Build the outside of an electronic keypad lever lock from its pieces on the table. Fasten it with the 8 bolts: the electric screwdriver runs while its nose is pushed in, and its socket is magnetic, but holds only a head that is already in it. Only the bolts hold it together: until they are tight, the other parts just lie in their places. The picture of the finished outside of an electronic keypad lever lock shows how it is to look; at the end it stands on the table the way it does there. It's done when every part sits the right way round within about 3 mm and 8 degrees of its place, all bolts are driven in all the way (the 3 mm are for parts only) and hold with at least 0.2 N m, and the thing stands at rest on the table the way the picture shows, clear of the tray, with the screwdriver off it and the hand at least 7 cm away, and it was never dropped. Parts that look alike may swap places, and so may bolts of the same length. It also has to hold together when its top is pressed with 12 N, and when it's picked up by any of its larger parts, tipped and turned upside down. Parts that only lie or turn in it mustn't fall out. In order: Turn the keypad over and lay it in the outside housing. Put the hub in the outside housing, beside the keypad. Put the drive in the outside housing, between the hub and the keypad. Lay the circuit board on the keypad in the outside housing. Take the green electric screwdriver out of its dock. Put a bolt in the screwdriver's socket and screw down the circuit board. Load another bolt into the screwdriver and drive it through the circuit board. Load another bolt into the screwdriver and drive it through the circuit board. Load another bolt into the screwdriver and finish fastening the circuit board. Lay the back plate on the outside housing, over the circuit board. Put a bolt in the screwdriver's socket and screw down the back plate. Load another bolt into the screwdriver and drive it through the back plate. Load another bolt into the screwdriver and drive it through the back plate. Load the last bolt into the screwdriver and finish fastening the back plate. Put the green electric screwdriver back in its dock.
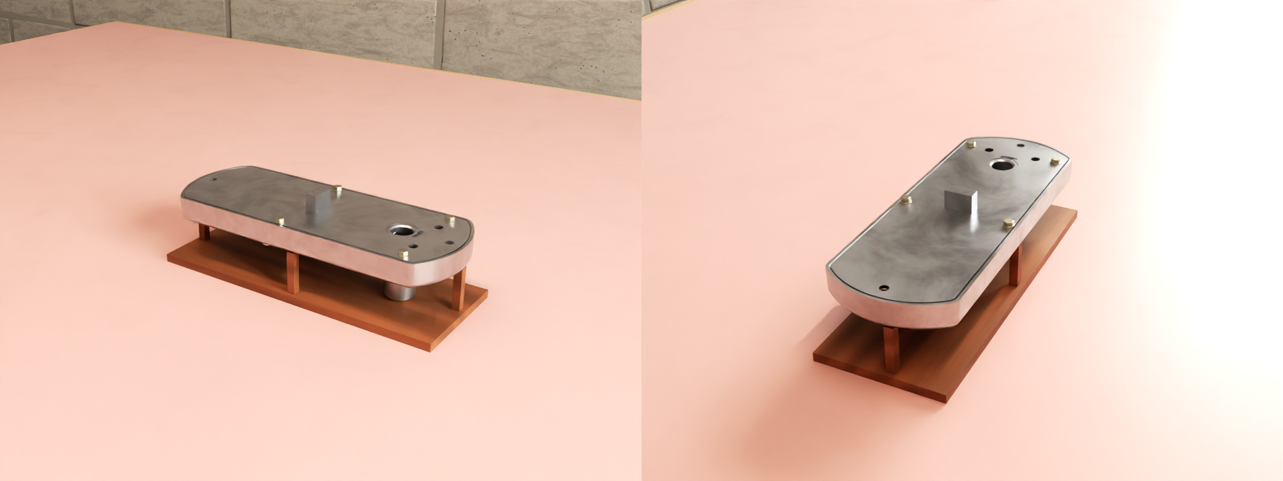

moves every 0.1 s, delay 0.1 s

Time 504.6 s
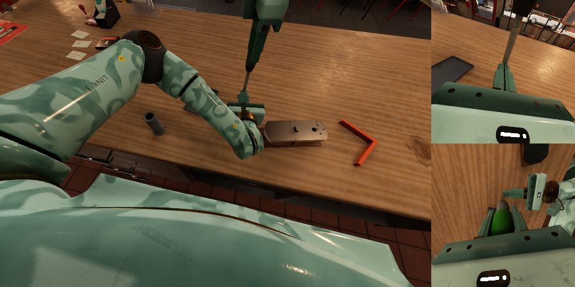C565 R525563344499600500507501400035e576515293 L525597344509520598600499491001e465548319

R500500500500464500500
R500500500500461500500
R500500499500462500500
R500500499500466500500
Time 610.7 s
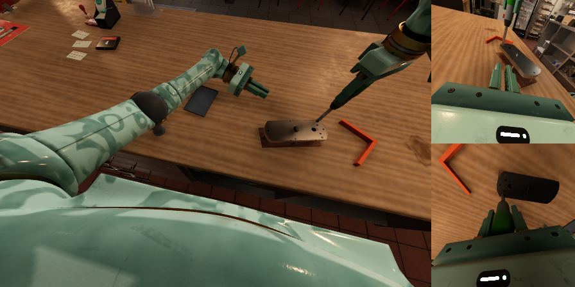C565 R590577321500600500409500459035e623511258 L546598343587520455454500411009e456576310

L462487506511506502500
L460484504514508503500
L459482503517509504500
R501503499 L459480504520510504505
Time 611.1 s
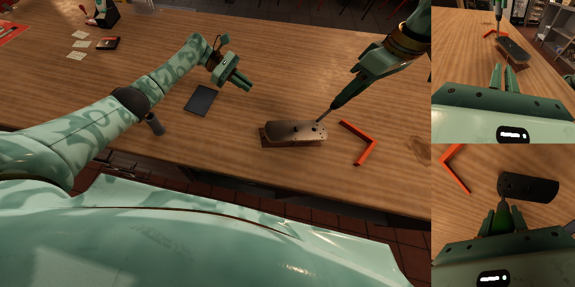C565 R590577321500600500409500459035e623511258 L528592346582531452447512416009e443575312

L458478504521511505500
L458478504520512505500
R500502500 L457479505520512505500
R500503500 L457479506520511504500
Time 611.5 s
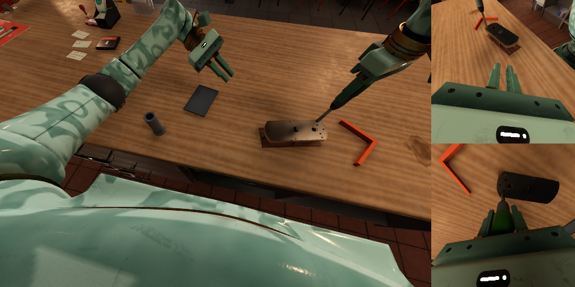C565 R590578321500600500409500459035e623511257 L510583348572551453433532432014e429567316

L458479505520511504500
L458478506521511505504
L458478506521511505500
L458479506520511505503e477482497
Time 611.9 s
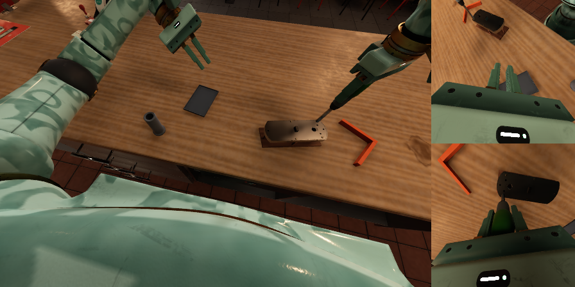C565 R590578321500600500409500459035e623511258 L491574351561570462422544456018e417558316

L458478507520511505500
L459477507520511505500
R500503499 L460478507520511505500
L463479507518510504505e482489493
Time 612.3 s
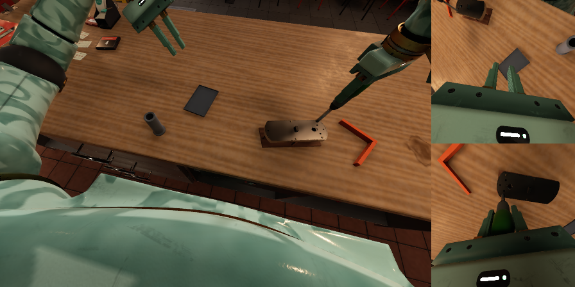C565 R590578321500600500409500459035e623511258 L472564353550583477414548484021e406551314

L469482506515508504500
R501503500 L476487505512506503504
L485491503508504502500
L492495502504503501500
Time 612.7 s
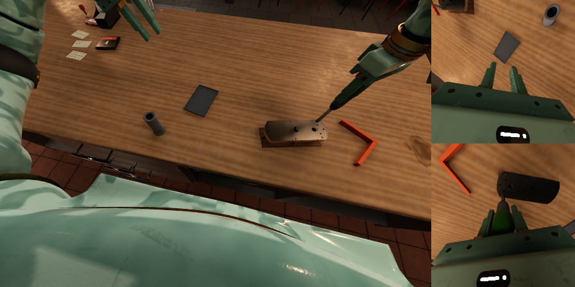C565 R590578321500600500409500459035e623511257 L458557356544590493410544507030e398547311

L497498501
hold
hold
hold
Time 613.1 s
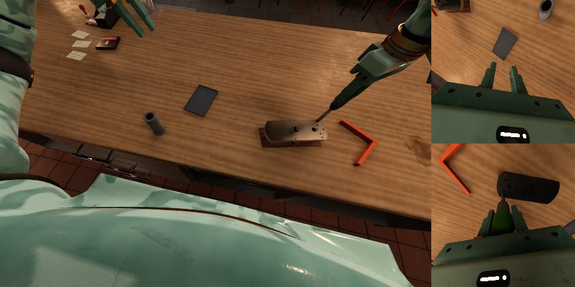C565 R590578321500600500409500459035e623511257 L456556356543590495410543511030e397546310

hold
R500503500
hold
hold
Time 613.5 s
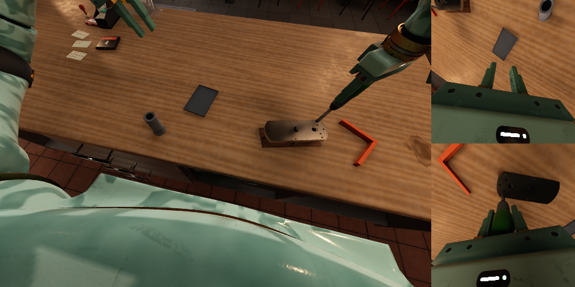C565 R590578321500600500409500459035e623511258 L456556356543590495410543510030e397546310

hold
hold
R500503499
hold
